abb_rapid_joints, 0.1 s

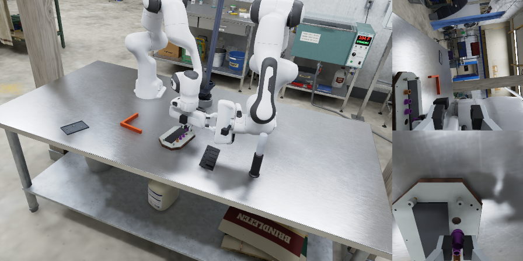R joints 57 24 -5 133 5 22 58, 382 43 57, 1 1 -100, 18 98 1, 12. L joints 19 15 -18 152 111 90 -84, 476 174 179, 34 -94 0, -13 -5 99, 30. Camera 1554 472 842, -80 -26 -54, -36 93 8
T_ROB_R: MoveAbsJ [56.8,24.5,-4.8,133.4,5.1,22.3,58.1], vmax, fine, tool0;
T_ROB_R: g_MoveTo 11.6;
T_ROB_L: MoveAbsJ [18.5,15.0,-18.2,152.5,111.5,89.6,-83.8], vmax, fine, tool0;
T_ROB_L: g_MoveTo 30.2;

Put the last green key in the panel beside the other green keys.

T_ROB_R: MoveAbsJ [57.2,25.0,-5.1,132.7,4.6,23.4,58.5], vmax, fine, tool0;
T_ROB_R: g_MoveTo 0.0;
